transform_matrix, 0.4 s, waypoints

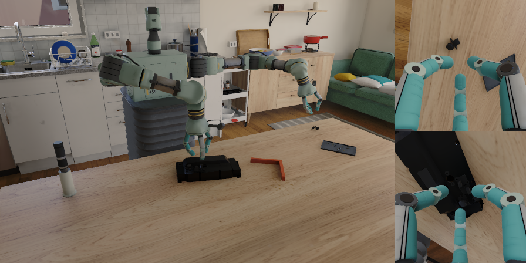R 517 18 109, 4 7 -100, 33 -94 -6, 41, tips 0 -28 147, 25 14 146, -24 14 147. L 348 752 118, 28 30 -91, 62 67 41, 25, tips 0 21 147, 17 -10 146, -18 -10 146. Base. Camera 1381 -378 625, -83 37 -41, 41 91 -1
right matrix: 0.943 0.331 0.037 0.517 0.328 -0.942 0.072 0.018 0.059 -0.056 -0.997 0.109; gripper: 0.041; thumb: 0.000 -0.028 0.147; index: 0.025 0.014 0.146; middle: -0.024 0.014 0.147
left matrix: -0.737 0.615 0.280 0.348 0.676 0.672 0.304 0.752 -0.001 0.413 -0.911 0.118; gripper: 0.025; thumb: 0.000 0.021 0.147; index: 0.017 -0.010 0.146; middle: -0.018 -0.010 0.146
base: 0.000 0.000 0.000

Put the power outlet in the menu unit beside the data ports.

right index: 0.025 0.014 0.147
left matrix: -0.736 0.665 0.125 0.380 0.677 0.724 0.133 0.795 -0.002 0.182 -0.983 0.029; gripper: 0.029; thumb: 0.000 0.023 0.147; index: 0.019 -0.011 0.146; middle: -0.020 -0.011 0.146
